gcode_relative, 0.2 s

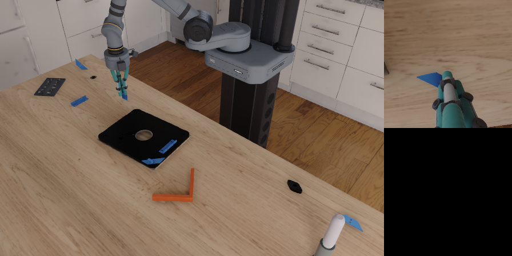R 406 -332 808, 1 -1 -100, 62 -79 1, 10. Base. Camera 1124 755 1651, -56 -52 -64, -68 74 0

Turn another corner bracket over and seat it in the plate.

G91 G1 X-0.1 Y0.0 Z6.9 A0.0 B0.0 C0.0 S7.5
